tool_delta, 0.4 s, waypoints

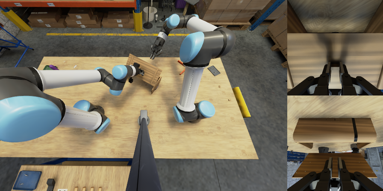R 79 647 635, -45 56 -70, 84 0 -54, 12. L -25 635 478, 39 71 58, -83 1 55, 17. Camera 839, 0 93 38, 100 0 0

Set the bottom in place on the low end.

R500500500 L491499517500559499483
